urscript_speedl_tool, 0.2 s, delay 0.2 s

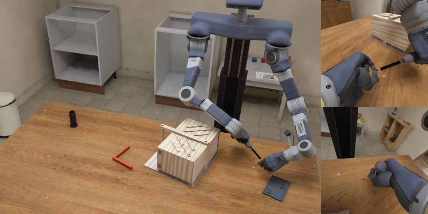R 436 1170 1507, -14 96 26, 81 -4 58, 0, tips 35 64 103, 20 38 67, 5 37 67, -9 33 63, -22 31 61. L 538 1164 1322, -31 78 55, 87 0 49, 0, tips 18 -39 106, 19 -52 108, 7 -44 64, -10 -42 57, -22 -41 52. Base. Camera 1230, 1 53 85, 100 -2 0

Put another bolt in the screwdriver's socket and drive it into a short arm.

speedl(in_tool([0.000, 0.000, 0.000, 0.00, 0.00, 0.00]), a=5) # right
rq_move(255) # right
set_thumb([0.000, 0.000, 0.000]) # right
set_index([0.000, 0.000, 0.000]) # right
set_middle([0.000, 0.000, 0.000]) # right
set_ring([0.000, 0.000, 0.000]) # right
set_little([0.000, 0.000, 0.000]) # right
speedl(in_tool([0.006, 0.005, 0.001, -0.25, 0.01, 0.03]), a=5) # left
rq_move(255) # left
set_thumb([0.000, 0.000, 0.000]) # left
set_index([0.000, 0.000, 0.000]) # left
set_middle([0.000, 0.000, 0.000]) # left
set_ring([0.000, 0.000, 0.000]) # left
set_little([0.000, 0.000, 0.000]) # left
set_base([0.000, 0.000, 0.00])
